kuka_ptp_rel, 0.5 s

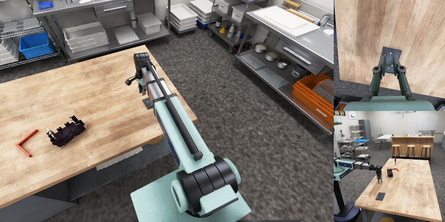R joints 4 88 91 92 7 -90 69, 687 -19 163, -2 13 -99, 96 29 1, 17. Torso joints 680. Base. Camera 21 137 899, 52 -25 -82, -44 -90 0

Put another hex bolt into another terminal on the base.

SET_base({forward -0.6, left -74.5, turn_left 0.00})
